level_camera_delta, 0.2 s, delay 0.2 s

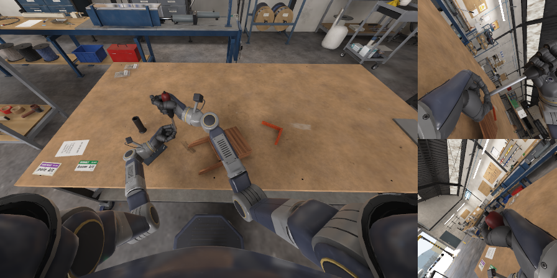R -220 351 399, -97 -4 -23, -23 -8 97, 0, tips 35 65 102, 20 38 68, 6 37 68, -9 32 64, -21 30 62. L -151 530 415, 98 -20 0, 0 0 -100, 0, tips 17 -41 106, 19 -53 108, 7 -45 63, -10 -43 56, -22 -42 51. Base. Head 0 55. Camera 698, 0 82 57, 100 0 0

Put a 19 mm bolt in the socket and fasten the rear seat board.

R500499500499500500500t499508494i501508487m500506488r500509489l499509486 L499520500500500500500t500496498i501503498m500501501r500500499l500500500 B500500500
